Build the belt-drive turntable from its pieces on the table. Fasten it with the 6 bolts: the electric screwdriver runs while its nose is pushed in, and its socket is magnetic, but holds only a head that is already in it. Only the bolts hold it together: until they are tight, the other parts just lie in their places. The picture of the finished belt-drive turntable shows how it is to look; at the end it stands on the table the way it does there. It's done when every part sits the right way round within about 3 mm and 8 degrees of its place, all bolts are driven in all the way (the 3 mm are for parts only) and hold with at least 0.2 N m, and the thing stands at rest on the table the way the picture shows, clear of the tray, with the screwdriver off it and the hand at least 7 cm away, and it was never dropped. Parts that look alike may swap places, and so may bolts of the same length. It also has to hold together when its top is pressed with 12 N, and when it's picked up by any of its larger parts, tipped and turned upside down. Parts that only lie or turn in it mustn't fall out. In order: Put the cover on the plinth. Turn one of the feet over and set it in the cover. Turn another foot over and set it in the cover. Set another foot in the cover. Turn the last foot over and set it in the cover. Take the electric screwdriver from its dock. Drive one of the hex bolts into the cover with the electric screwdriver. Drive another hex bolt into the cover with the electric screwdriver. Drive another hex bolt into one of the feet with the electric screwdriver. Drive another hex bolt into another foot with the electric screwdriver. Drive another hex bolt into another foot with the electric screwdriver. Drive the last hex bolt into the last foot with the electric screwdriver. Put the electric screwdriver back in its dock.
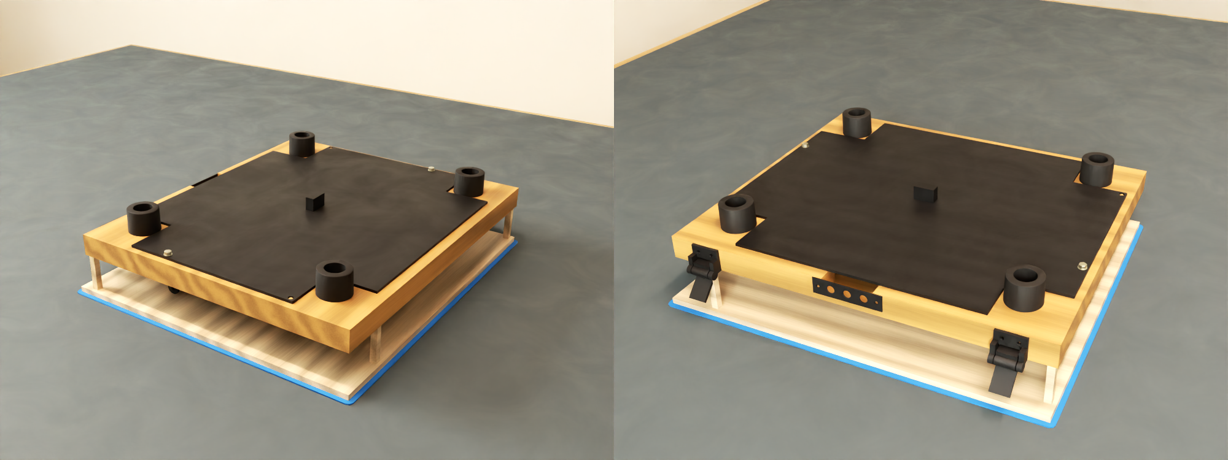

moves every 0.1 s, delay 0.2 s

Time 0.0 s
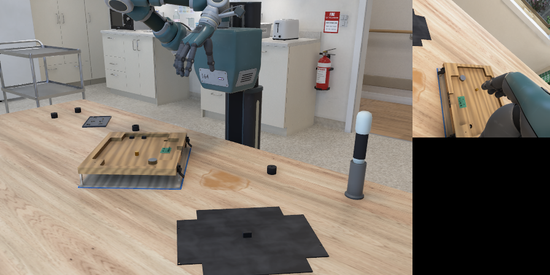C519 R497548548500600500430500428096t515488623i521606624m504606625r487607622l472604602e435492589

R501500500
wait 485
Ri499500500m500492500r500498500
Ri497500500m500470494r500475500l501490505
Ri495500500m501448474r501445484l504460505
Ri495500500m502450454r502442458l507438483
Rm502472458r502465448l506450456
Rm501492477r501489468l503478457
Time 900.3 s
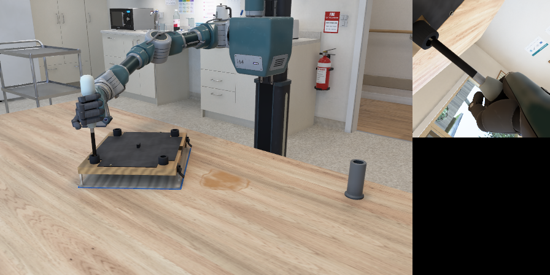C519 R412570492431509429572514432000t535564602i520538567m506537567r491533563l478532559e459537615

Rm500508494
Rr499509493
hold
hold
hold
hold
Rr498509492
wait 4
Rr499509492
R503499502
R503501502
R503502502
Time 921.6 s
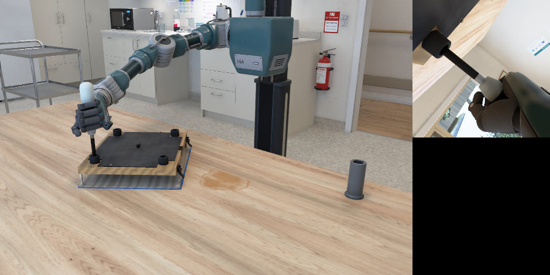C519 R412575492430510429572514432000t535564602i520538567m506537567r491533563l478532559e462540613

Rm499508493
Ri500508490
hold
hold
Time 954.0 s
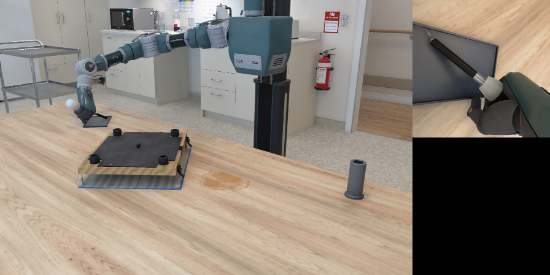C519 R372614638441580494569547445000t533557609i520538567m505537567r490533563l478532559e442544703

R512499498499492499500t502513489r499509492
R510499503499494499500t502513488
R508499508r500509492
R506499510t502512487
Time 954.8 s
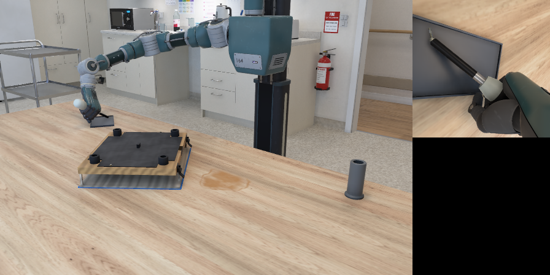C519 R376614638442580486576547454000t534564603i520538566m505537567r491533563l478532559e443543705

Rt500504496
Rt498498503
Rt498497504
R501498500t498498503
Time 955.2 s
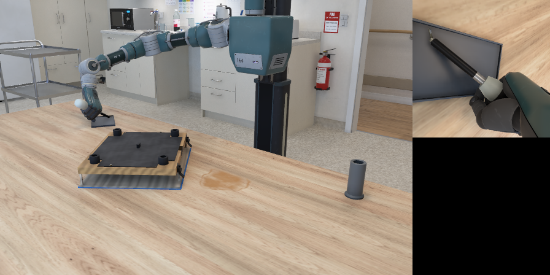C519 R377614639443581486576546454000t536568598i520539567m505537567r491533563l478532559e443543706

Rt499499503
Rt499499502
Rm501507493
hold
hold
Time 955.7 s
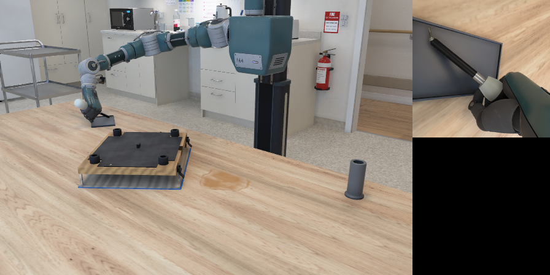C519 R377614639443581486576546454000t535565601i520538567m505537567r491533563l478532559e443542706

hold
Rm500508494r499509492
hold
Rl500510489
Rm499508494
hold
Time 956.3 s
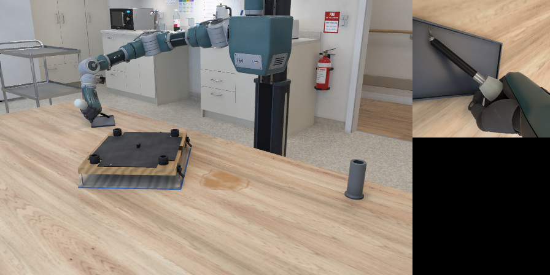C519 R377614639443581486576546454000t535565602i520538567m506537567r491533563l478532559e443542706

hold
Ri500508490
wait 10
Rm500507493
hold
Rl499510490
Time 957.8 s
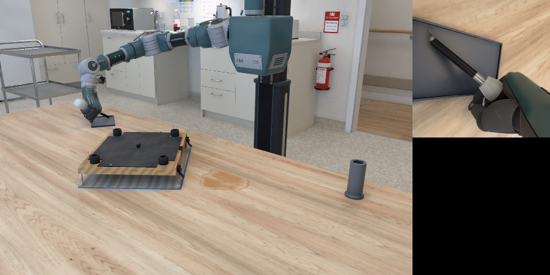C519 R377614639443581486576546454000t535565602i520538567m505537567r491533563l478532559e443542706

hold
hold
Ri501508490
Rm500508494
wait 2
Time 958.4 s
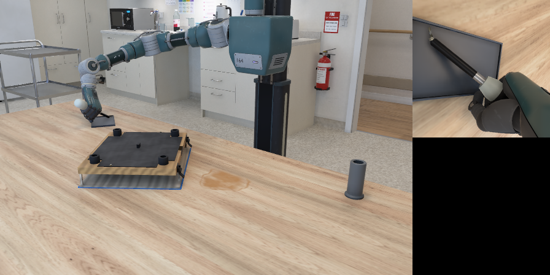C519 R377614639443581486576546454000t535565602i520538567m505537567r490533563l478532559e443542706

hold
hold
hold
Rl500510489
hold
Rr498509493
hold
hold
hold
hold
Rr499509492
Rl499509489
hold
Rr500509492
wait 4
Rl500510489
Ri501508491
Rr499509493
Rl500509489
hold
hold
hold
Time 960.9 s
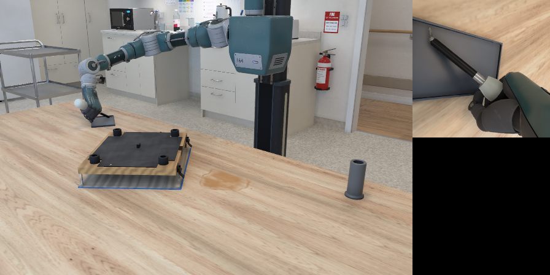C519 R377614639443581486576546454000t535565602i520538567m505537567r491533563l478532559e443542706

hold
hold
hold
hold
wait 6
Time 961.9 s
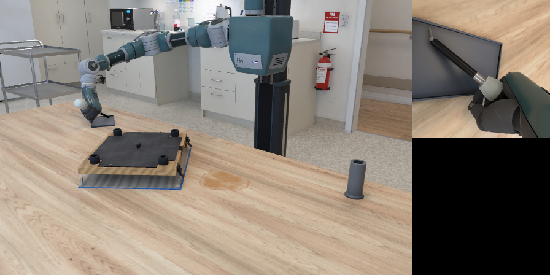C519 R377614639443581486576546454000t535565602i520538567m505537567r491533563l478532559e443542706

Ri500508490r498509492
hold
hold
R501497498r499509492l501508489
R501496497
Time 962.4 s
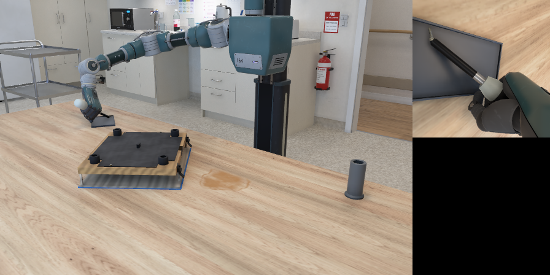C519 R377614639443581486576546454000t535565602i520538567m505537567r490533563l478532559e443542706

R501495498
R502494500
R503492502
R503492503
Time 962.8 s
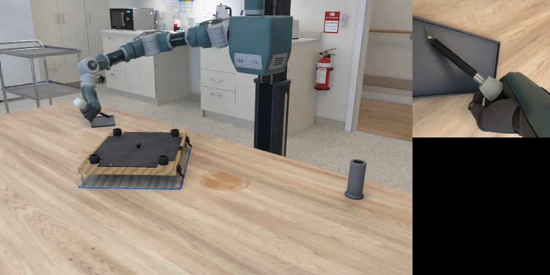C519 R377612638442580486576546454000t535565602i520538567m505537567r490533562l478532559e443542705

Rl500508490
Ri501508490
Rr500509492
R502498500
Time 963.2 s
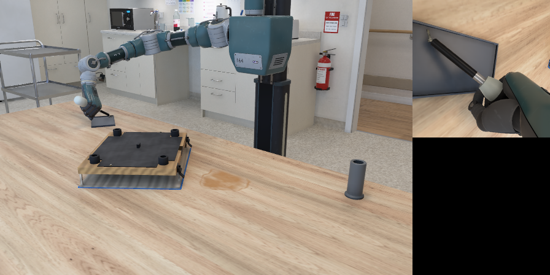C519 R377611639442580486576546454000t535565602i520538567m505537567r490533563l478532559e443542706

hold
hold
R502498500r499509493
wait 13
Rr498509492
hold
hold
hold
hold
Rr499509493
Rl501509491
hold
hold
hold
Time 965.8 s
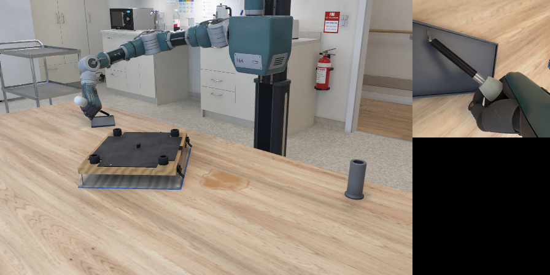C519 R377611639442581486576546454000t535565602i520538567m505537567r490533563l478532559e443542706

Rr500509492l500508490
hold
Rm500507493
hold
hold
hold
hold
Rr499509492
hold
hold
hold
hold
Rm500508494
hold
hold
hold
hold
hold
hold
Rr498509492l500508489
hold
hold
hold
hold
hold
Rr499509492
hold
hold
hold
Rr500509493
hold
Rl500508490
hold
hold
hold
hold
Rr499509492
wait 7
Rm499507493
hold
hold
Rr498509493
hold
hold
Rm500508494
hold
Rr499509492
hold
hold
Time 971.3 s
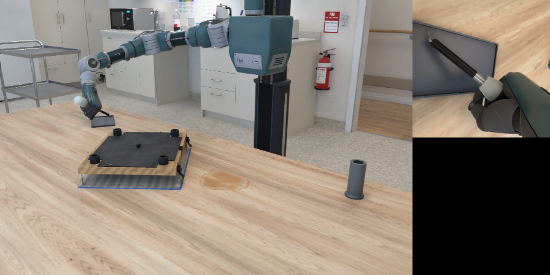C519 R377611639442581486576546454000t535565602i520538567m505537567r490533563l478532559e443542706

Rr500509492
hold
Rm501508494l501508490
hold
hold
hold
hold
hold
Rm499508493
Rr499509493l500508490
hold
hold
hold
hold
hold
hold
hold
hold
Rr498509492
hold
Rm500508494
hold
hold
hold
Ri500508491r499509492
hold
hold
Rr500509492
hold
hold
hold
Ri501508490
hold
hold
hold
Rr499509493
hold
hold
hold
hold
hold
hold
hold
Rm500507493
hold
hold
hold
hold
hold
Rr498509492
hold
Rm500508494
Rr499509492
hold
hold
hold
hold
hold
hold
hold
Rr500509492
hold
hold
hold
hold
hold
hold
hold
hold
Rr499509493
hold
hold
hold
hold
hold
hold
hold
Rr498509492
hold
hold
hold
Rr499509492
hold
hold
hold
hold
hold
Rr500509492
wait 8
Rr499509493
hold
hold
hold
Ri501507490
hold
hold
hold
hold
Rr498509492
hold
hold
hold
Ri500508490
Rr499509492
hold
hold
hold
R501496501500501500500
R498492504501505500500m499507493r500509492
R496487507501509501500
R494484511500514501500
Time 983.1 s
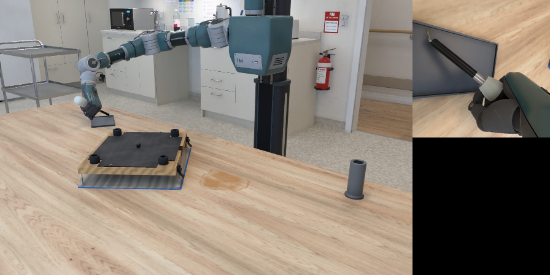C519 R377611639442580487575546453000t535565602i520538567m505537567r490533563l478532559e444541707

R493483514500517500500
R492488516500518500500r499509493
R492495517500518500500
R491500518500519501500m500508494
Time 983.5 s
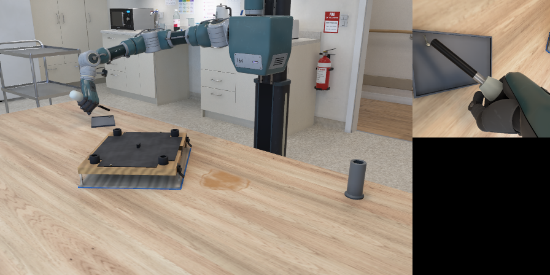C519 R373605645440580502561547437000t535565602i520538567m505537567r491533563l478532559e445539710

R491504517499519501500
R492509515498517501500
R493511513498514501500
R496509509499511501500l500508491
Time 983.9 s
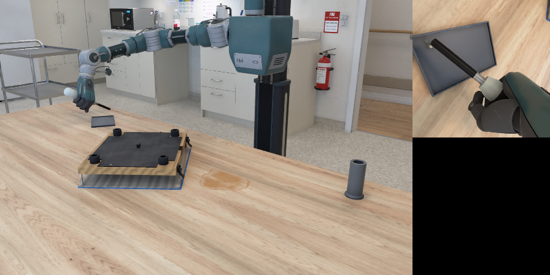C519 R369606653442580516544547423000t535565602i520538567m505537567r491533563l478532559e446539712

R498506505499507500500
R500501502499503500500i501508490
hold
hold
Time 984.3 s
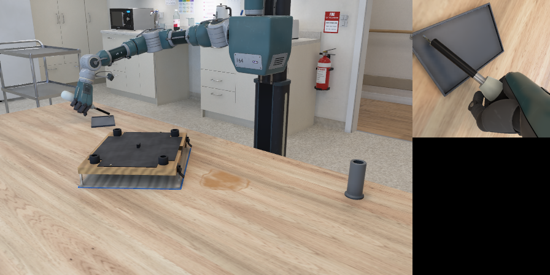C519 R367611656444580523532546417000t535565602i520538567m505537567r491533563l478532559e446539712

Rm501508494r499509492
Rl501508490
hold
hold
hold
Rl500508490
Rm499507493
hold
hold
hold
hold
hold
hold
Rm500508494
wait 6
Rl500508489
hold
hold
hold
hold
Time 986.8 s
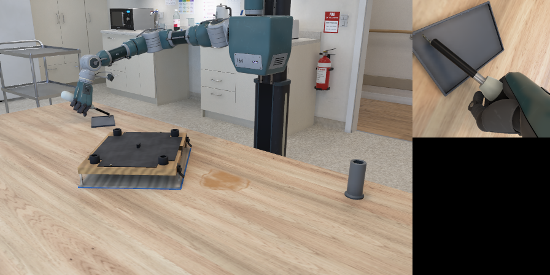C519 R367610656444580523532546417000t535565602i520538567m506537567r490533563l478532559e446539712

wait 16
Rm501508493
hold
Rl501508490
hold
hold
Rm499508494r498509492
Ri500508491
Rl500508490
hold
Rr499509492
hold
hold
hold
hold
Ri501508490
Rr500509492
hold
hold
hold
hold
hold
hold
Rr499509493
hold
hold
hold
Rm501508493
hold
hold
hold
R501500499
R500502498m499508493
R499505498500499500500
R499506497500498500500
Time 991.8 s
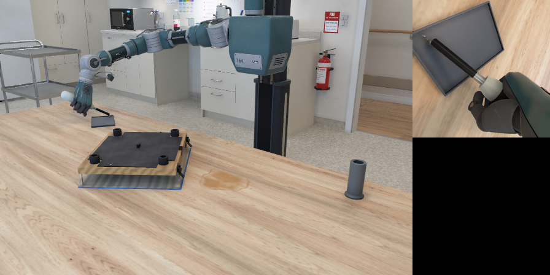C519 R366611656444580523532546417000t535565602i520538567m506537567r491533563l478532559e446540712

R501504498
R504500500
R506499500500499500500m500508494
R507500499500497501500
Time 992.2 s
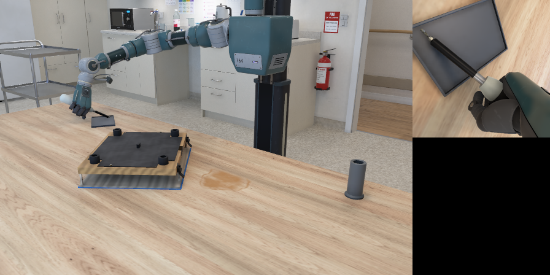C519 R366613655444580522534546418000t535565602i520538567m505537567r491533563l478532559e445541710

R507499496500494501500
R507499493499492501500
R507499490499491500500r498509492
R507499490499491500500
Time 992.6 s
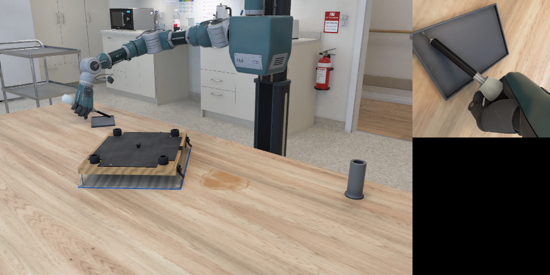C519 R368613654442579519538547420000t535565602i520538567m505537567r491533563l478532559e445541711

R507499491499491501500
R507498492499491501500r499509492
R507499492500491501500
R507499492499492501500
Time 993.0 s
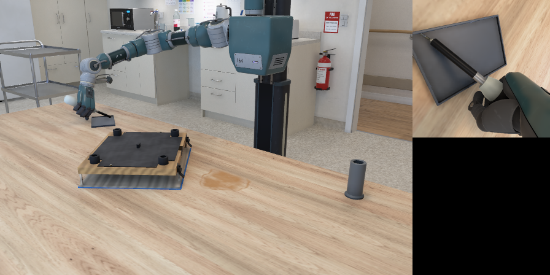C519 R370613650441580511549546426000t535565602i520538567m505537567r490533563l478532559e445541710

R508498492499492501500i501508491
R507498492499491501500
R507498491499490500500
R508499491499490500500
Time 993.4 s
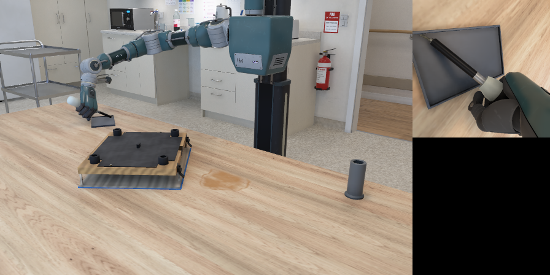C519 R373613646440580503558547433000t535565602i520538567m505537567r490533563l478532559e445542710

R509499492499491500500r500509492
R510499494500491501500
R510499494499490501500
R509499495499490500500
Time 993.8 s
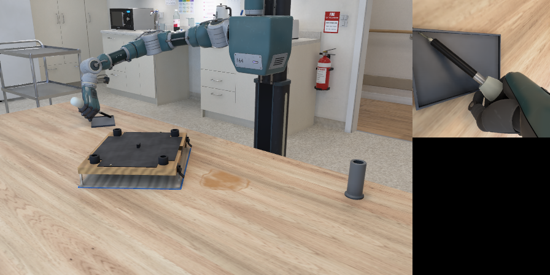C519 R376613642440580493568546443000t535565602i520538567m505537567r491533563l478532559e445542709

R509499495499490500500
R510499495499490500500
R511498495499490500500
R511499496499490500500
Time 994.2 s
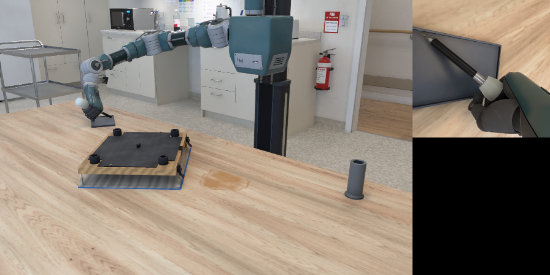C519 R379613639442580485575546453000t535565602i520538567m505537567r491533563l478532559e445542709

R511499497499490501500
R511498498499490501500
R509498499499492500500r499509493
hold
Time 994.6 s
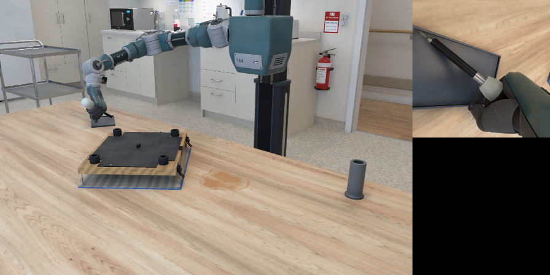C519 R383613637444580477581546464000t535565602i520538567m505537567r491533563l478532559e445542710

hold
hold
hold
hold
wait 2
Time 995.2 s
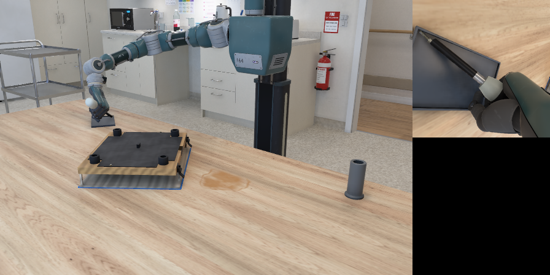C519 R385613637446580474583546468000t535565602i520538567m505537567r491533563l478532559e445542710

hold
Rr498509492
hold
Ri500508491
hold
Rr499509492
hold
hold
hold
hold
Rr500509492
hold
hold
R502499500
hold
hold
Ri501508490
hold
hold
hold
Rr499509493
hold
hold
hold
hold
hold
hold
hold
hold
hold
hold
hold
Rr498509492
hold
hold
Rr499509492
hold
hold
hold
hold
hold
hold
Rr500509492
hold
hold
hold
hold
hold
hold
hold
Ri501508491
Rr499509493
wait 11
Rr498509492
hold
hold
Rr499509492
R500499499499501500500
R498499499
R499499500499501500500i500508491
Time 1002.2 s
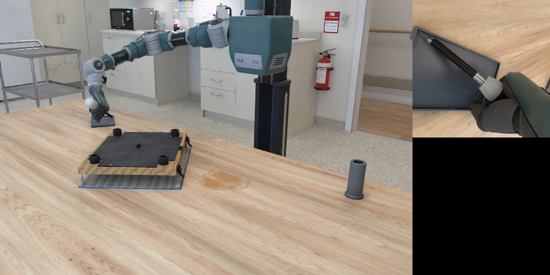C519 R384613637446580474583546468000t535565602i520538567m505537567r490533563l478532559e445542709

R500499503
R500499505499501500500
R498498507499502500500
R496498506499505501500
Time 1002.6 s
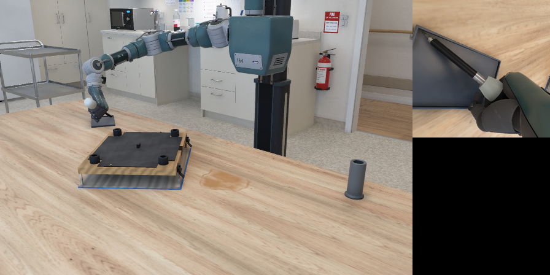C519 R383613638446580475583545467000t535565602i520538567m505537567r490533563l478532559e445542709

R494498505499507501500r500509492
R494499506499508500500m501507493
R493499507499509500500i501508490
R493499507500509500500
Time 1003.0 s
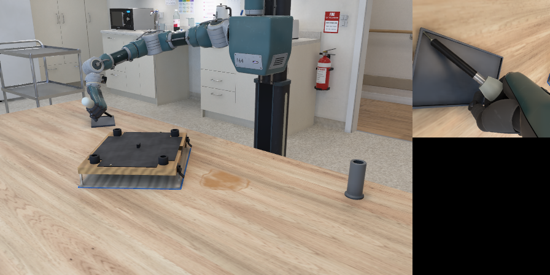C519 R381613640443580479579546459000t535565602i520539567m506537567r491533563l478532559e445542710

R493499508500509501500e499497500
R493499508499509501500m500508493
R493498508499509500500
R494499508499509500500
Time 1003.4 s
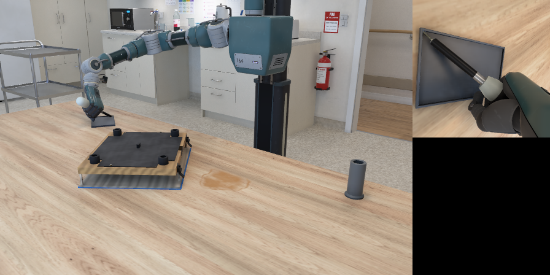C519 R376613644441580488572546447000t535565602i520538567m506537567r491533563l478532559e445541710

R494498508500509501500m499508494
R494498509500509501500r499509493
R494499509500509500500
R494499509500508500500
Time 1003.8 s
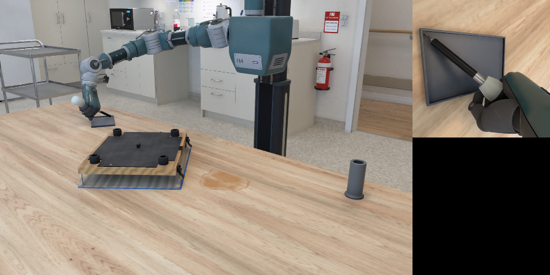C519 R373613647440580496565546439000t535565602i520538567m505537567r491533563l478532559e445541711

R494499508500508500500
R496499508500507501500
R498499506500505501500
R499499504499504500500
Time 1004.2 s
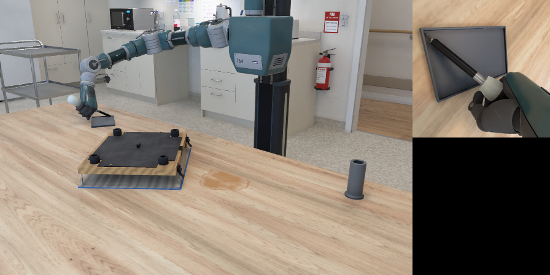C519 R370613651440580504556546431000t535565602i520538567m505537567r491533563l478532559e445541711

R500499503499503500500
R501499502499502501500
R501499502500502501500
R501499502500503501500
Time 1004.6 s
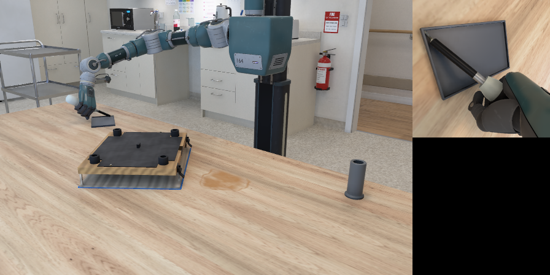C519 R369613652440580507553546428000t535565602i520538567m505537567r491533563l478532559e446541711

R500499502499503501500
R500498503499503501500r498509492
R500498503500503501500
R500498503503504503500
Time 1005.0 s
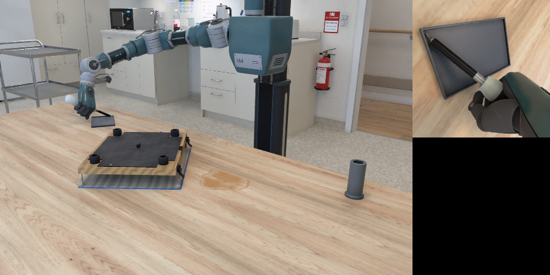C519 R369613654441580510549546426000t535565602i520538567m505537567r490533563l478532559e446541712

R500498503507506506500r499509492
R500496504510508509500
R500496505511508510500
R500496504512508509500m501508494
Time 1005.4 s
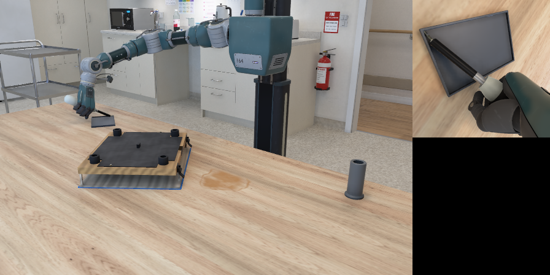C519 R368613656437574522540556428000t535565602i520538567m505537567r490533563l478532559e445540711

R500497503513508508500
R500497503513508508500
R500497504513508508500r500509492l501509491
R500498503513507507500
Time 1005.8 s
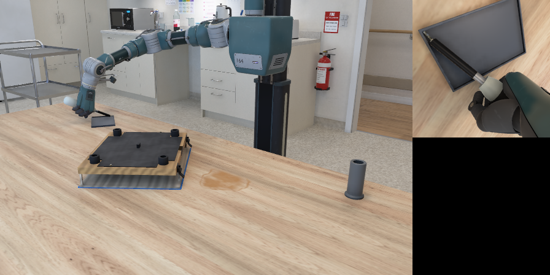C519 R367611658433559546523575438000t535565602i520538567m506537567r490533563l478532559e444540708

R501499503514507507500
R501498502514507507500m499508493e493503479
R501498501514507507500l500508490
R501498501514506508500
